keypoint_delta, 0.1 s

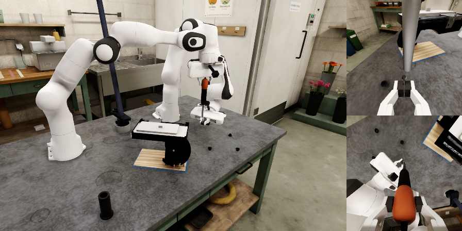R 173 281 1066, 0 100 0, -93 0 -36, 34. L 183 520 1076, -47 27 -84, -87 0 49, 2. Camera 649, 1 41 91, 100 -2 0

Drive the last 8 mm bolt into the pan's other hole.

R500500500491500497509500504 L500500500504500498496500503
